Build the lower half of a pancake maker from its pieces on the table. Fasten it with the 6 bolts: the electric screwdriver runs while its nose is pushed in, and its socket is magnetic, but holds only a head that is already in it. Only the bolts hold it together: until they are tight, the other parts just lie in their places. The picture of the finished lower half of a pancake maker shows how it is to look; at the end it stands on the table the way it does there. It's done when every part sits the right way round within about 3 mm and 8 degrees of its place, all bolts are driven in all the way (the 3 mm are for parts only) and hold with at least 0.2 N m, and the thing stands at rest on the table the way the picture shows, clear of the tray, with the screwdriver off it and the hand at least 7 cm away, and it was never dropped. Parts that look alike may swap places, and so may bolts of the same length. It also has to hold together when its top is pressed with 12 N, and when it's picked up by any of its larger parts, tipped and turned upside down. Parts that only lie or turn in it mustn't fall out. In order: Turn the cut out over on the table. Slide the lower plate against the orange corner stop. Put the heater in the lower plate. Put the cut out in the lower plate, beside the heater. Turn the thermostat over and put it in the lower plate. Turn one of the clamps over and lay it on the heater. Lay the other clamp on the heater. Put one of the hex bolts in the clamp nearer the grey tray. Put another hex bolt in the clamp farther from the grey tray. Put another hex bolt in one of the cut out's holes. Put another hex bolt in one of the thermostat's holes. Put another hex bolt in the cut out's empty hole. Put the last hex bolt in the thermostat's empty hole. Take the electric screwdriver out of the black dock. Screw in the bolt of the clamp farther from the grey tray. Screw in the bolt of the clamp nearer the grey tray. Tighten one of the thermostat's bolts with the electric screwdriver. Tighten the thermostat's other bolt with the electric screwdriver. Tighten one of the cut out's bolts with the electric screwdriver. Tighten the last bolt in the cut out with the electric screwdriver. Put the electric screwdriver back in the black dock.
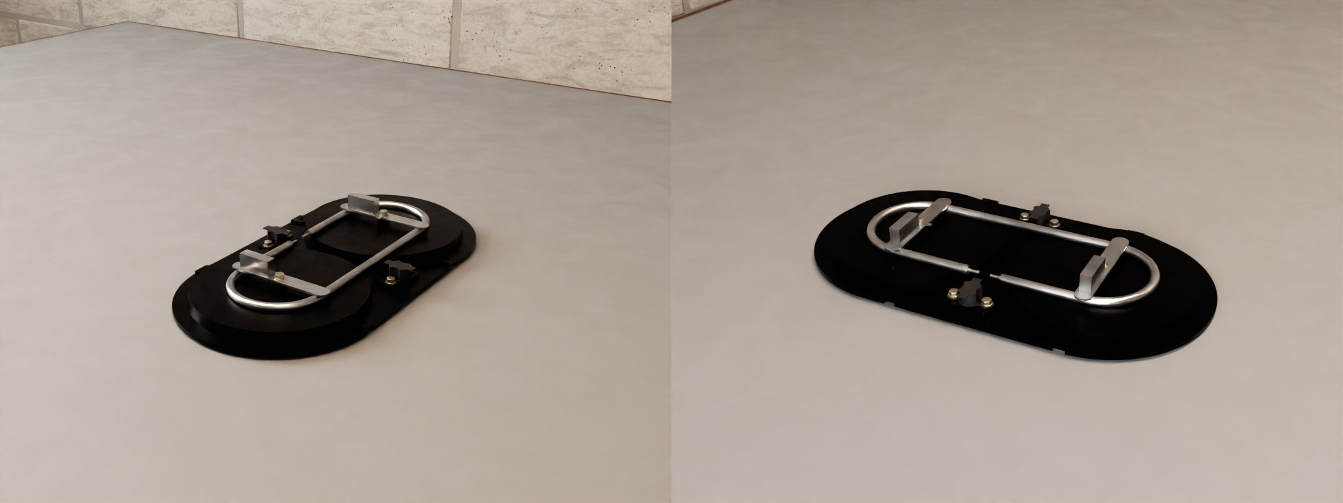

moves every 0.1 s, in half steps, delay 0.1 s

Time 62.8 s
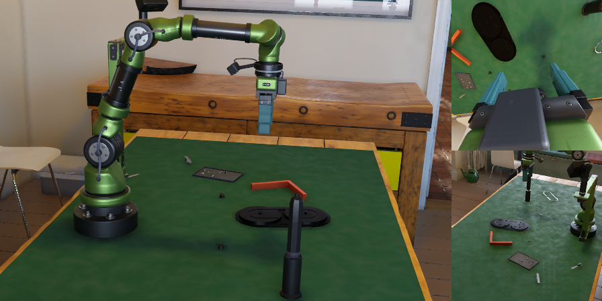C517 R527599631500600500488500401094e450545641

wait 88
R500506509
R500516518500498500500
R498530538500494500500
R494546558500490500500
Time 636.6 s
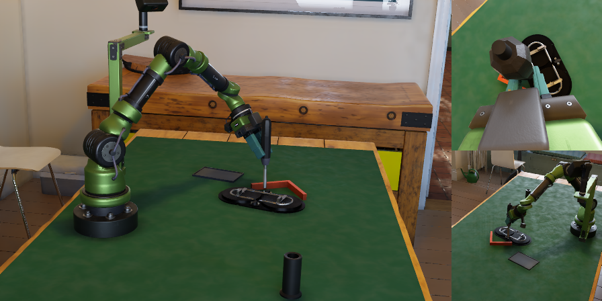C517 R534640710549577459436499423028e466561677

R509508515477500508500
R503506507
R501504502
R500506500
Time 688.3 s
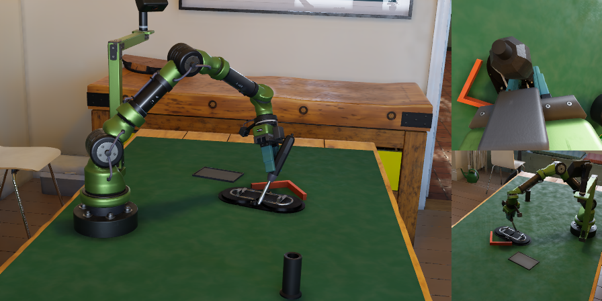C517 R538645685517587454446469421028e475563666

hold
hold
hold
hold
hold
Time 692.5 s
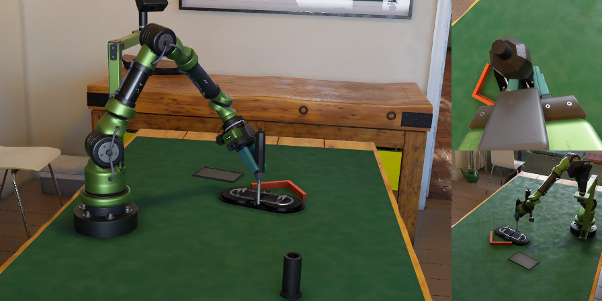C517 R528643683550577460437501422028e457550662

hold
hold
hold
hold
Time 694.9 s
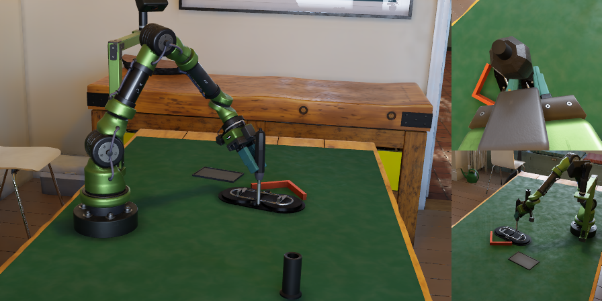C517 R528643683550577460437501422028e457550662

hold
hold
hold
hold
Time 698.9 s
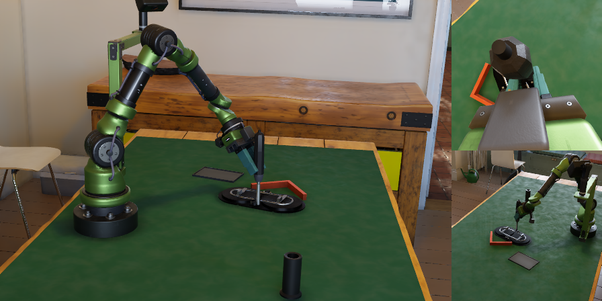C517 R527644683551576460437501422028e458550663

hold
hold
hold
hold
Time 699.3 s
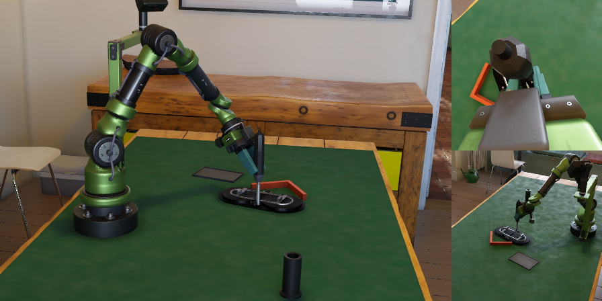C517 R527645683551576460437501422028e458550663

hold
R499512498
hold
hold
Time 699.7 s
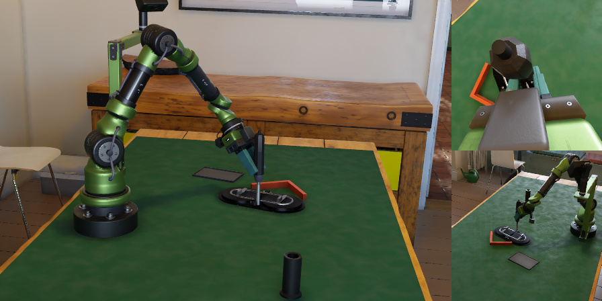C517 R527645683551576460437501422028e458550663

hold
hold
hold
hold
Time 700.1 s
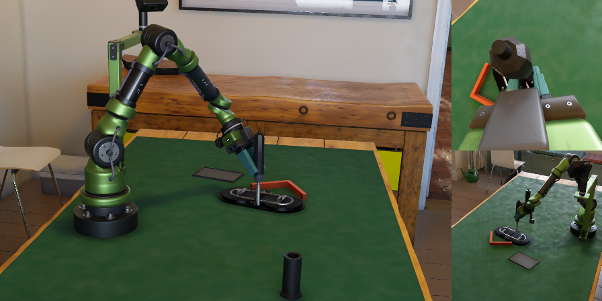C517 R527645683551576460437501422028e458550663

hold
R499510498
hold
hold
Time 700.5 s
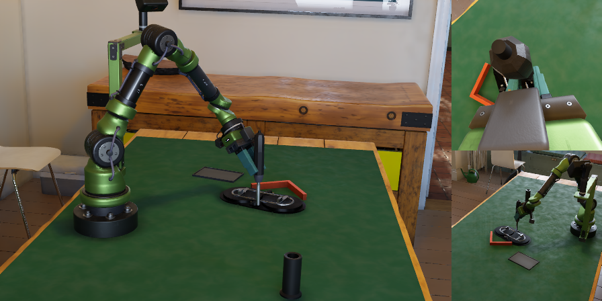C517 R527645683551576460437501422028e458550663

hold
hold
hold
hold
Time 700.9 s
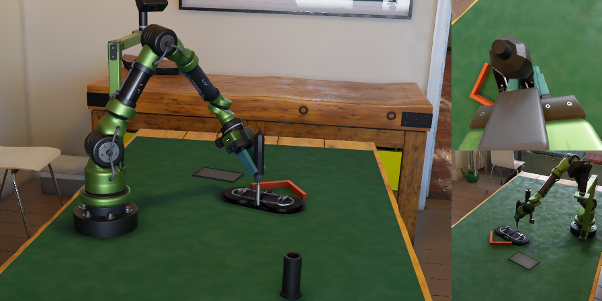C517 R527645683551576460437501422028e458550663

hold
hold
hold
hold
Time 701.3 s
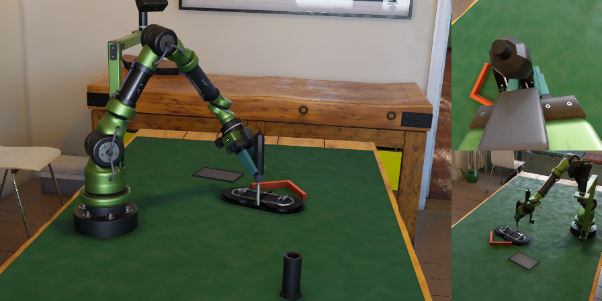C517 R527645683551576460437501422028e458550663

hold
hold
R499508498
R501504497
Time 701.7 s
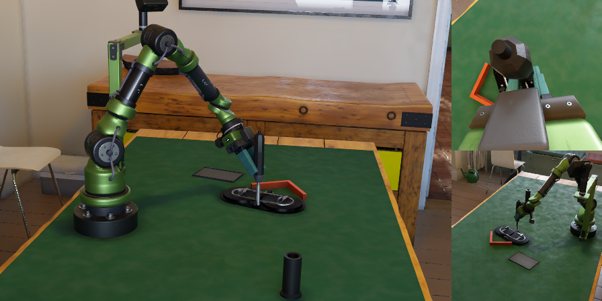C517 R527645683551576460437501422028e458550663

R505498496503500505500
R512496492506500513500
R519498489510500522500
R527502487514500529500
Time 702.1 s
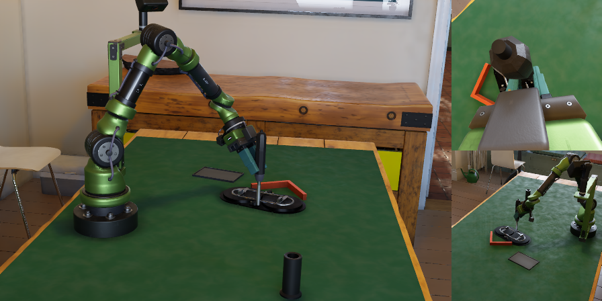C517 R528644682548579462437500422028e458550661

R530504484518498534500
R530508484518498534500
R528508485517498532500
R526506485514498524500
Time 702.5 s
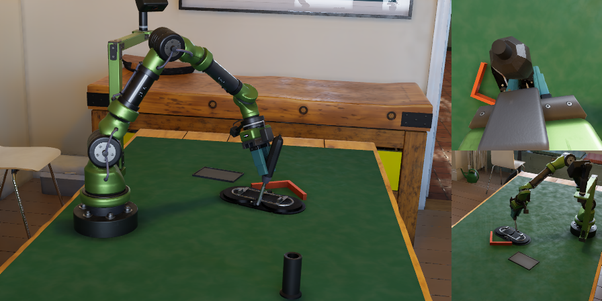C517 R534645679527592473438495421028e464552655

R521500488509498515500
R515490491503500507500
R509486496
R505490497499500498500
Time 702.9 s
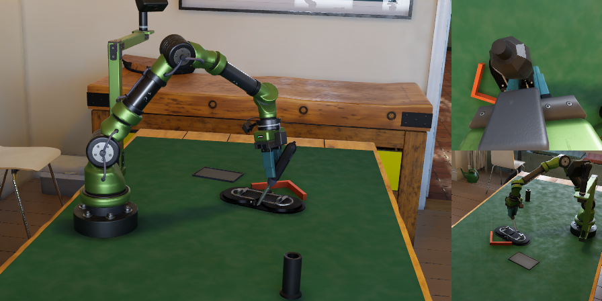C517 R538645677513597480440492420028e470556651

hold
hold
hold
hold
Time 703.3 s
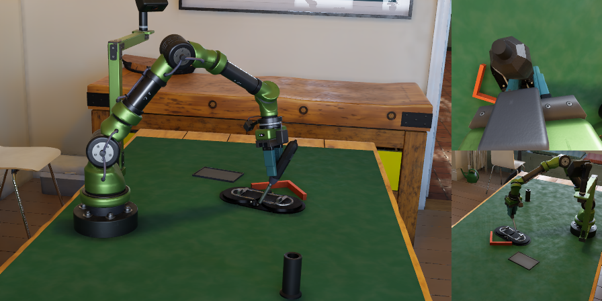C517 R539644677514597480440492421028e470556651

hold
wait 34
R496494502499500498500
R491490504497500495500
R482486509492500488500
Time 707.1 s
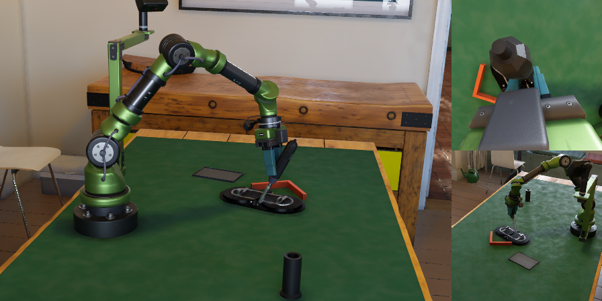C517 R538644677515597480440493421028e470555651

R471484514488502479500
R457482522484502470500
R447480527479502466500
R449484528479502466500
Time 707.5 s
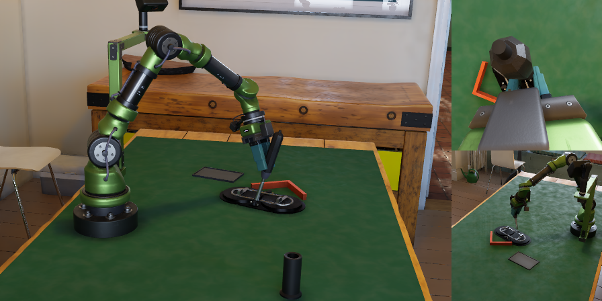C517 R531640680531590470438496422028e462551655

R456488525483502468500
R468494517487502477500
R479498512493502486500
R490500507497500493500
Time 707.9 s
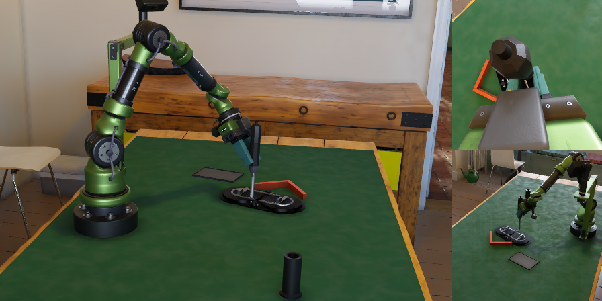C517 R523638685548578460437500422028e453548661

hold
hold
hold
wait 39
R501502502e507502497
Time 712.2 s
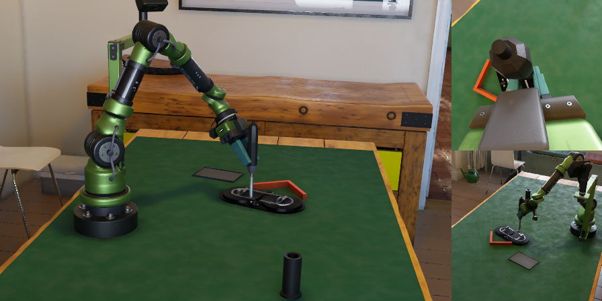C517 R522639685550577460437500422028e453548661

R502508504
R502512504
R503514505
R502510504
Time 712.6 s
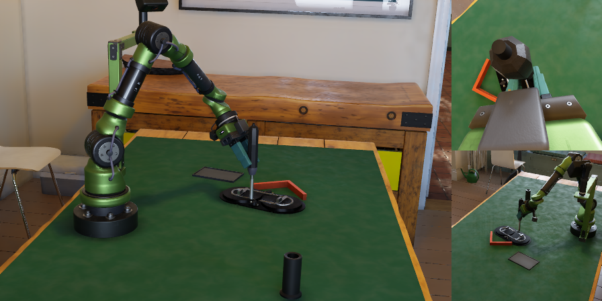C517 R523641686550577460437500422028e454548662

R501504502
hold
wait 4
R500500500
R499504498
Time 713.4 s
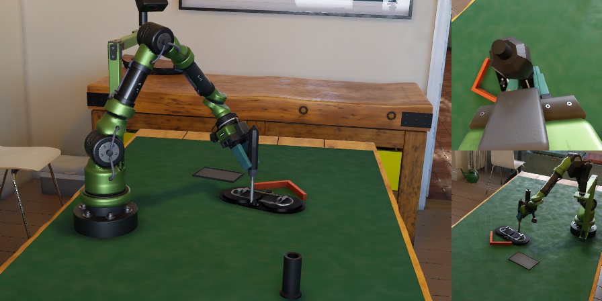C517 R523642686550577460437500422028e455549662

R497504499
R498506501
R497506504
R496504502
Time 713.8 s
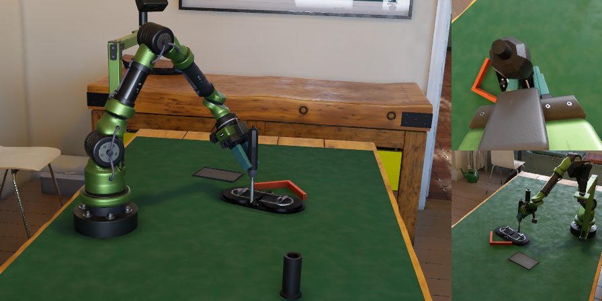C517 R523642686550576460437501422028e456549663

R494506501
hold
R495506498
hold
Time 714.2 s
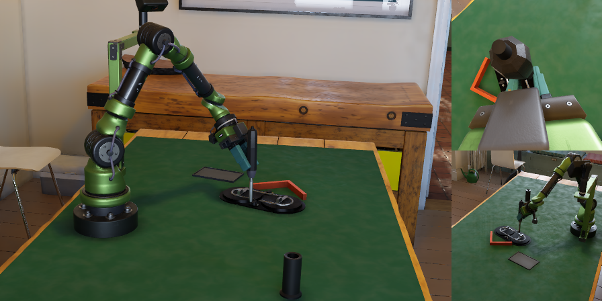C517 R522643686550576460437501422028e456549663

hold
hold
hold
hold
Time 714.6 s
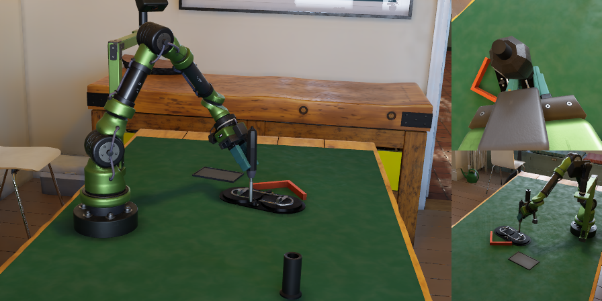C517 R522643686551576460437501422028e455549663

R500502500
R502504499
R504506498
R501504497
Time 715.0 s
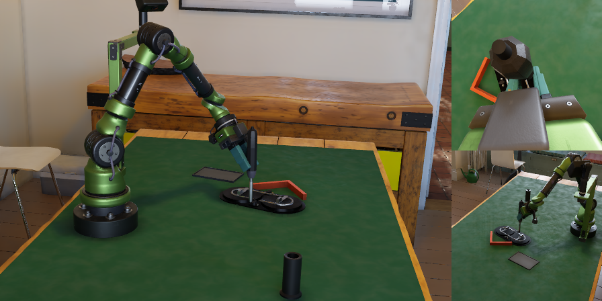C517 R522643686550577460437500422028e456549663

hold
R498502496
R497502495
R499502494
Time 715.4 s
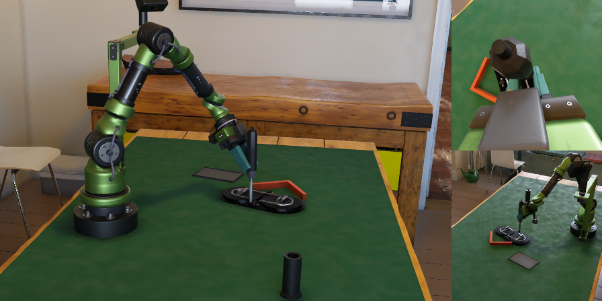C517 R522643686550577460437501422028e455549662

R502504495
hold
hold
R500502500
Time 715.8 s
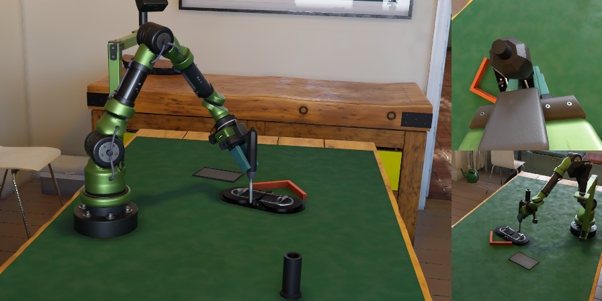C517 R522643686550577460437501422028e455549662

hold
hold
hold
hold
hold
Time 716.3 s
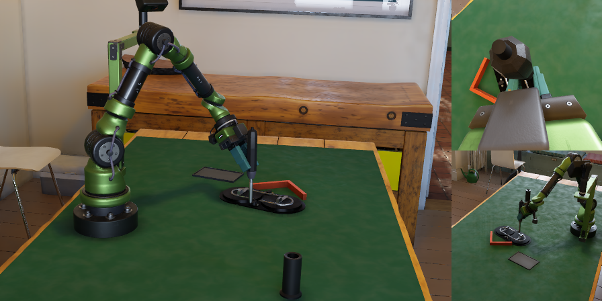C517 R522643686550577460437501422028e455549662

hold
hold
hold
hold
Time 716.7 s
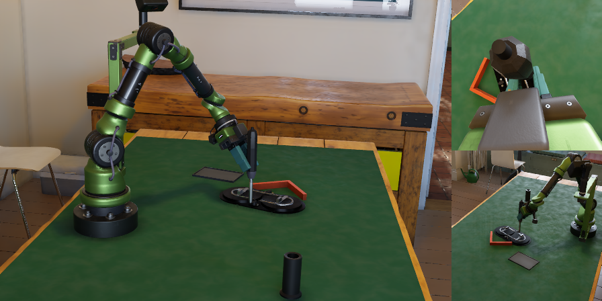C517 R522643686550577460437501422028e455549662

hold
hold
hold
hold
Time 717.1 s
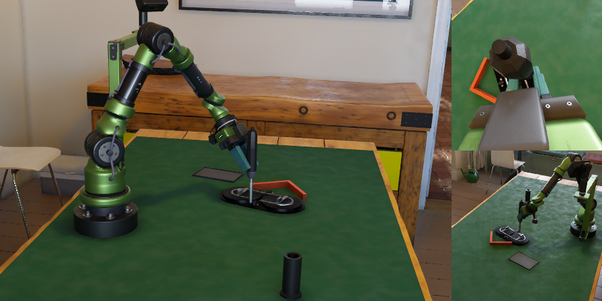C517 R522643686550577460437501422028e455549662

hold
hold
hold
hold
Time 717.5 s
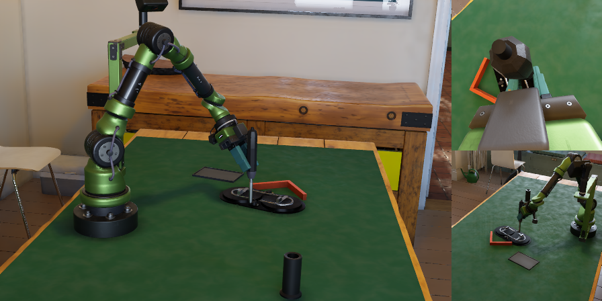C517 R522643686550577460437501422028e455549662

hold
hold
hold
hold
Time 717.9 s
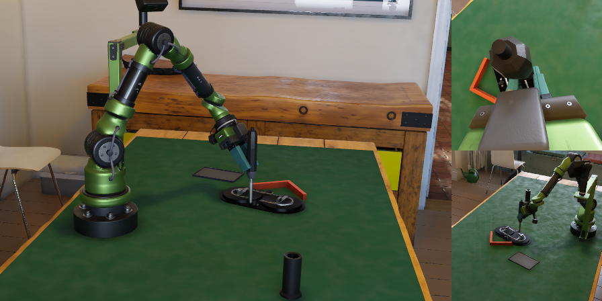C517 R522643686550577460437501422028e455549662

hold
hold
hold
hold
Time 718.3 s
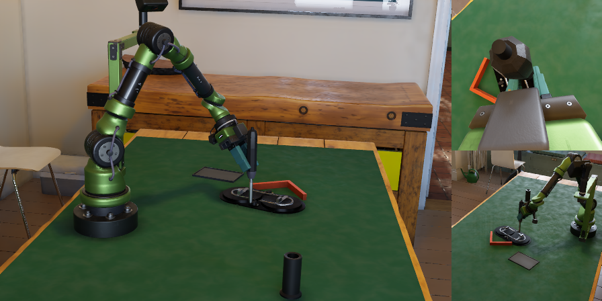C517 R522643686550577460437501422028e455549662

hold
hold
hold
hold
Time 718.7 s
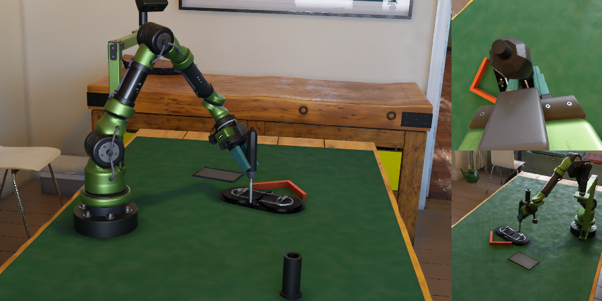C517 R522643686550577460437501422028e455549662

hold
hold
hold
hold
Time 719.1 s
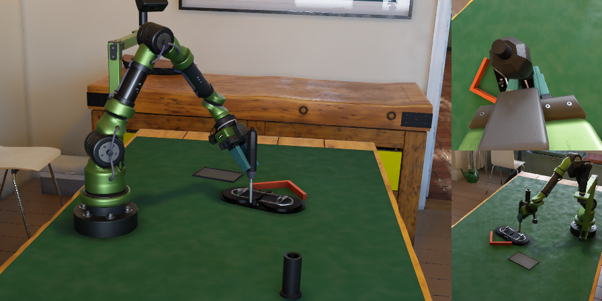C517 R522643686550577460437501422028e455549662

hold
hold
hold
hold
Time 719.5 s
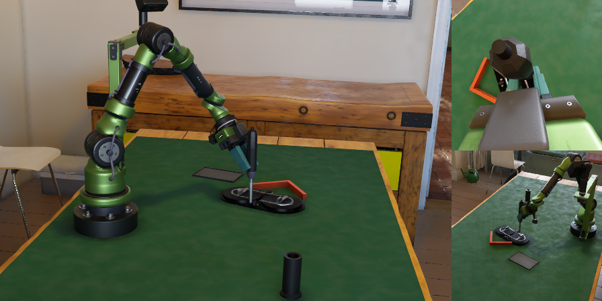C517 R522643686550577460437501422028e455549662

hold
hold
hold
hold
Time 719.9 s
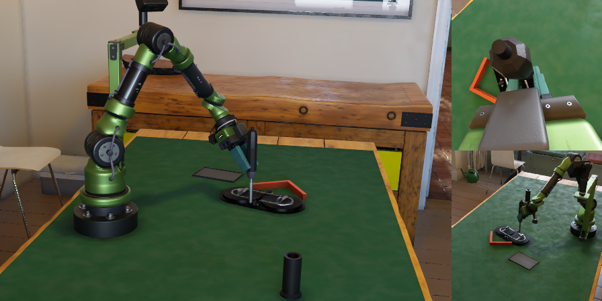C517 R522643686550577460437501422028e455549662

hold
hold
R501504497
R499508498
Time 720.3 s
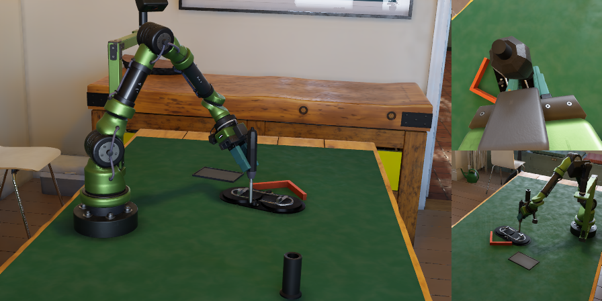C517 R522643686550577460437501422028e455549662

R499512498
R499514498
hold
R499510498
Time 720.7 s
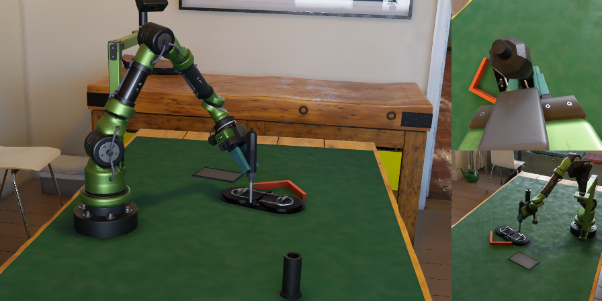C517 R522644686550576460437501422028e456549663

hold
R497510499
R499510498
hold
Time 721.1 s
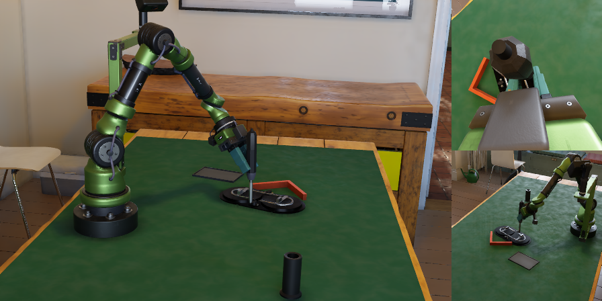C517 R522644686551576460437501422028e456549663

R498512496
R498512496
R500512496
R501514497
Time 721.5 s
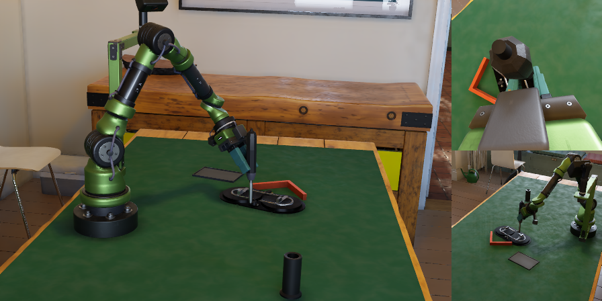C517 R522644686551576460437501422028e456549663

hold
hold
hold
R499514498
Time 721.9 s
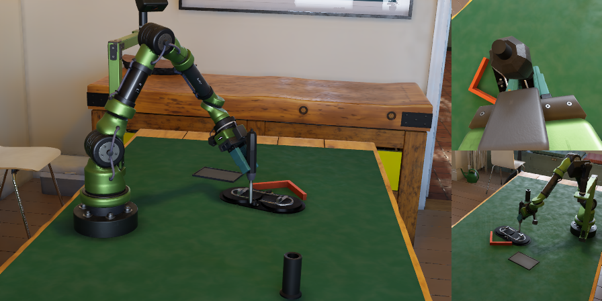C517 R522644686551576460437501422028e456550663

R498516496
hold
hold
hold
